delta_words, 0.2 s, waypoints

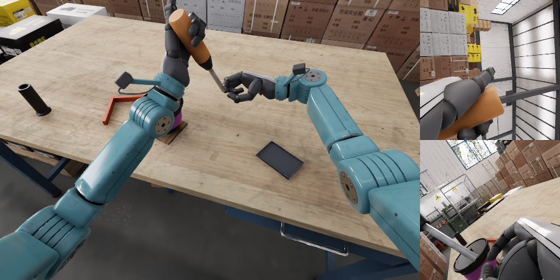R 40 348 450, -86 23 -45, -46 0 89, 0, tips 18 36 106, 18 58 108, 7 44 69. L -2 131 406, 69 -72 0, 8 8 -99, 0, tips 65 -96 78, 20 -28 80, 4 -26 67. Base. Head 0 50. Camera 501, 0 77 64, 100 0 0

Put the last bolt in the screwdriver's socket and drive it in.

R right 14 down 6 away 7 tipaway 0 open 1t500499500i500500500m499500502 L up 1 tipaway 0t500501502i501499490m500496492
